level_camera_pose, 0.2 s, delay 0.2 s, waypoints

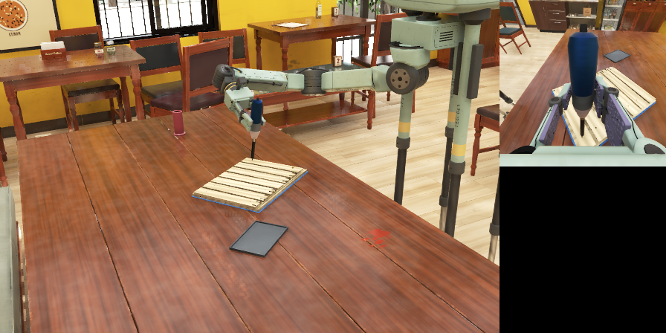R -9 527 1613, 42 43 -80, -88 -1 -47, 37. Base. Camera 690, -2 39 92, 100 5 0
R498632653542543420412499453037 B500500500

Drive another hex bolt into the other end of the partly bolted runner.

R495632658545528415412499453020
